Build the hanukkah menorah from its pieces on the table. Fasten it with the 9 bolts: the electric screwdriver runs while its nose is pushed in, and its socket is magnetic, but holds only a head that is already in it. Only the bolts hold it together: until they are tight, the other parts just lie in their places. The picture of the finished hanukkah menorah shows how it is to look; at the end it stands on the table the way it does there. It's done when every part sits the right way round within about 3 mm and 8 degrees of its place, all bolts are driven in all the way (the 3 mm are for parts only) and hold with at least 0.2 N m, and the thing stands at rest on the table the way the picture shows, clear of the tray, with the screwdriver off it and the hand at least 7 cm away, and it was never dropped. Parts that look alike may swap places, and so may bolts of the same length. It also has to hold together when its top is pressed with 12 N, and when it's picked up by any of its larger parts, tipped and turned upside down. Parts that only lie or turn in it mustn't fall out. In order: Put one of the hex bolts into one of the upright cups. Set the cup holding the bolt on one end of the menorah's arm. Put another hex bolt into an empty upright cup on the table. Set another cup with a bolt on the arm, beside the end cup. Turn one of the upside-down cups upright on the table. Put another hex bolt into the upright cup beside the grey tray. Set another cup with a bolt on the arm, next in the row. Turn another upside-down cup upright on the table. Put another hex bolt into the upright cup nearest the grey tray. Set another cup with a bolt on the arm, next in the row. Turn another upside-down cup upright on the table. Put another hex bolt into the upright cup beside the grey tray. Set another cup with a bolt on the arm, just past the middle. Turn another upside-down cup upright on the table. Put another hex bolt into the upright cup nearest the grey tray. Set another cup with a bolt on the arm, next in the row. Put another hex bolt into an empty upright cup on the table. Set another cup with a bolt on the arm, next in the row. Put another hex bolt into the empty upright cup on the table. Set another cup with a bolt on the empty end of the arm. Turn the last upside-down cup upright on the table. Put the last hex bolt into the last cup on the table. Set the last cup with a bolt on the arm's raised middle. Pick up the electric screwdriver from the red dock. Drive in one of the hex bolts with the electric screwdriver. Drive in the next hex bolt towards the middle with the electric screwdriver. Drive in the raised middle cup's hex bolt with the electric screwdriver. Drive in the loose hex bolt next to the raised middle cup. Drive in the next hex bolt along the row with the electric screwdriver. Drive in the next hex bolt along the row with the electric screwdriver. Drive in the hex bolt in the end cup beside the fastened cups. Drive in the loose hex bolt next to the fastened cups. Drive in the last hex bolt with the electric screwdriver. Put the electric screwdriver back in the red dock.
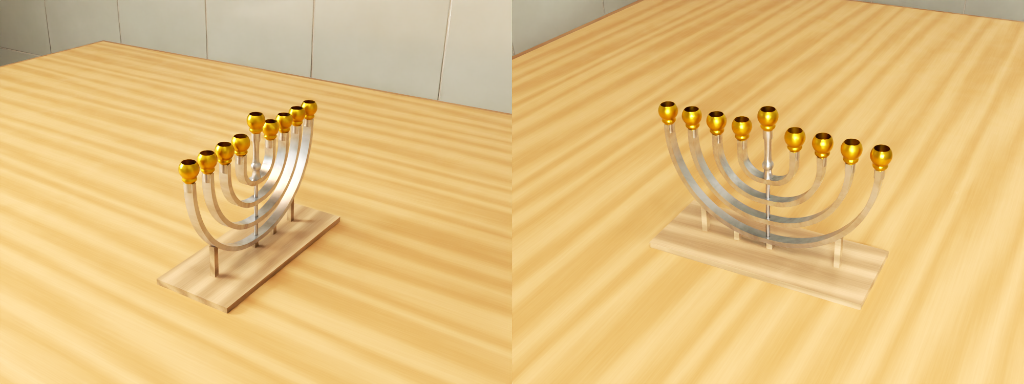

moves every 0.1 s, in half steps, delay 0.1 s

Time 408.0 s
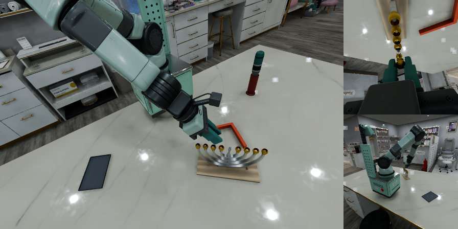C543 R520598322559581492514500599017e435490348

R510512499
R504506500500502500500
hold
hold
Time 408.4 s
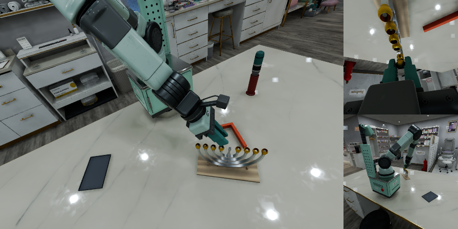C543 R523600322558580487521500598017e442489346

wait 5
R506500496
R515500493
R523502492
R527506490
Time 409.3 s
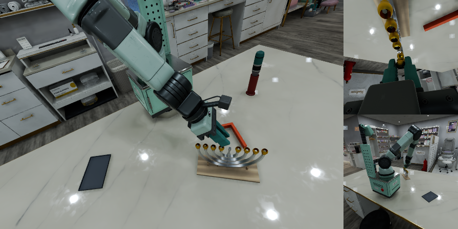C543 R525601321558580487521500598017e443489346

R521512492
R510518497
R504518498
R502516498
